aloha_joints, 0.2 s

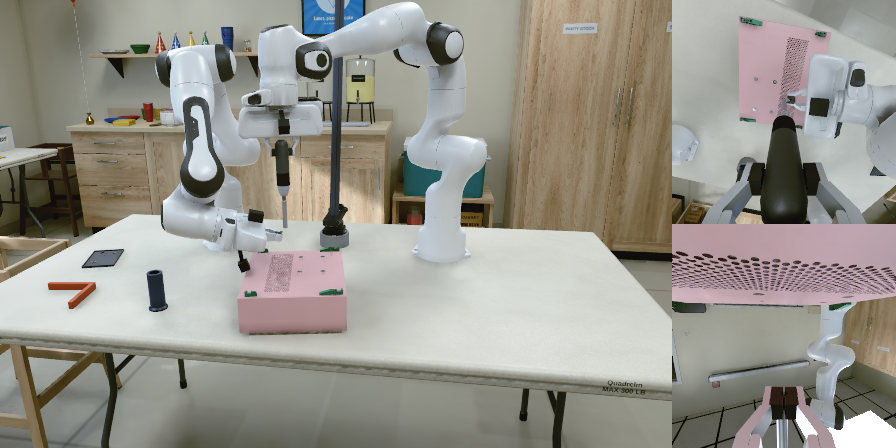R joints -1 22 16 128 74 75 32, 486 -59 187, -33 91 -25, -94 -34 0, 2. L joints 32 3 12 105 -2 72 65, 480 -40 402, 2 1 -100, 35 -94 -1, 32. Camera 1748 316 617, -94 -17 -29, -17 99 -1
[0.564, 0.054, 0.210, 1.824, -0.036, 1.256, 1.139, 0.40, -0.018, 0.383, 0.285, 2.236, 1.292, 1.315, 0.562, 0.02]

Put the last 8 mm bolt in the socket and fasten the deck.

[0.564, 0.053, 0.210, 1.822, -0.035, 1.258, 1.138, 0.00, -0.015, 0.382, 0.288, 2.239, 1.299, 1.310, 0.560, 0.00]
